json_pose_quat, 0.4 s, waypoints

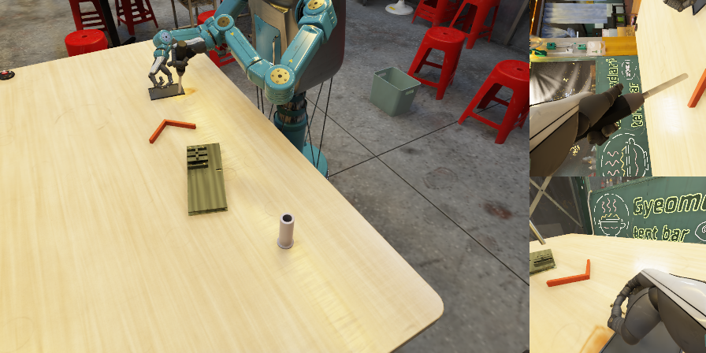R 539 -157 48, -19 66 -73, 97 24 -4, 0, tips 18 39 106, 19 51 108, 6 45 65. L 569 138 263, 64 47 -61, -72 64 -26, 0, tips 68 -95 78, 21 -31 72, 5 -29 62. Base. Camera 839 1181 833, -36 -61 -71, -87 50 1
{"right": {"position": [0.539, -0.157, 0.048], "rotation": [0.302, -0.581, -0.726, -0.212], "gripper": 0.000, "thumb": [0.018, 0.039, 0.106], "index": [0.019, 0.051, 0.108], "middle": [0.006, 0.045, 0.065]}, "left": {"position": [0.569, 0.138, 0.263], "rotation": [0.437, -0.421, 0.792, 0.065], "gripper": 0.000, "thumb": [0.068, -0.095, 0.078], "index": [0.021, -0.031, 0.072], "middle": [0.005, -0.029, 0.062]}, "base": [0.000, 0.000, 0.000]}

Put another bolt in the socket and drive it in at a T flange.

{"right": {"position": [0.545, -0.121, 0.044], "rotation": [0.419, -0.523, -0.685, -0.287], "thumb": [0.018, 0.041, 0.105], "index": [0.020, 0.048, 0.106]}, "left": {"position": [0.554, 0.082, 0.215], "rotation": [0.394, -0.504, 0.768, 0.026], "thumb": [0.065, -0.096, 0.080], "index": [0.021, -0.031, 0.065], "middle": [0.005, -0.035, 0.057]}}
